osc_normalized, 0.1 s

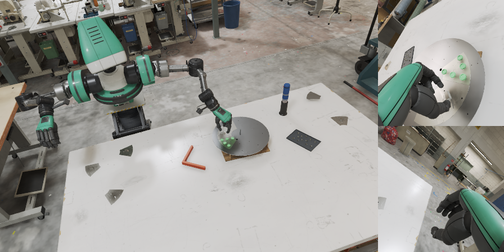R 528 -301 268, 42 0 -91, 91 0 42, 31, tips 15 24 124, 21 70 125, 4 70 125, -12 71 122, -28 73 109. L 553 534 78, 0 1 -100, -76 -65 -1, 16, tips 15 -25 124, 15 -70 125, 6 -43 72, -10 -40 64, -22 -40 58. Base. Camera 1569 200 1064, -75 11 -66, 25 96 -13

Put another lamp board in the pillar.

[0.000, 0.000, 0.000, 0.000, 0.000, 0.000, 0.37, 0.000, 0.000, 0.000, 0.000, 0.000, 0.000, 0.000, 0.000, 0.000, 0.000, 0.000, 0.000, 0.000, 0.000, 0.000, -0.004, -0.004, 0.036, 0.000, 0.000, 0.000, 0.64, 0.000, 0.000, 0.000, 0.000, 0.000, 0.000, 0.000, 0.001, 0.008, 0.000, 0.001, 0.008, 0.005, 0.007, 0.007, 0.000, 0.000, 0.000]
